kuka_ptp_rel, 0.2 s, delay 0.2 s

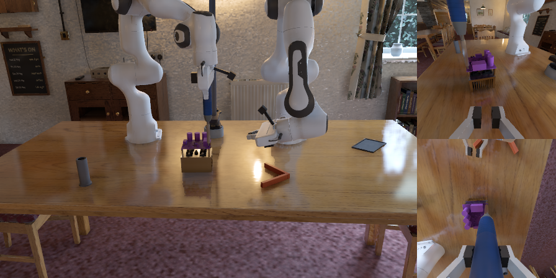R joints 17 -1 28 122 1 58 -45, 438 25 312, 0 1 -100, 100 0 0, 32. L joints 10 16 -11 148 77 84 15, 405 186 141, -17 -96 -22, -98 17 0, 13. Camera 1678 178 585, -93 -12 -34, -11 99 -4

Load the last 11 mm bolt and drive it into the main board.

R: PTP_REL {A1 -0.01, A2 0.00, A3 -0.02, A4 0.05, A5 0.00, A6 -0.04, A7 -0.03}
R: GRIP(0.0)
